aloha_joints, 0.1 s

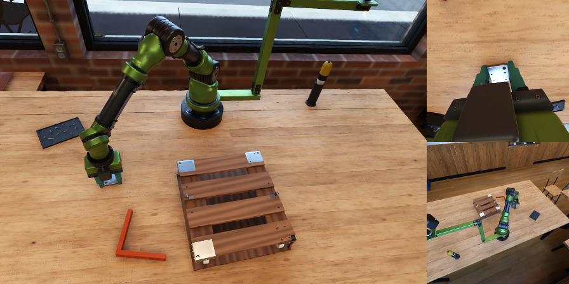R joints 34 41 -14 96 -7 54 -74, 311 -321 15, -8 -1 -100, 17 -98 0, 44. Camera 837 -120 778, -66 14 -74, 12 99 8
[0.591, 0.712, -0.242, 1.676, -0.128, 0.951, -1.295, 0.47]

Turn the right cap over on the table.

[0.645, 0.688, -0.200, 1.721, -0.057, 0.868, -1.330, 0.45]
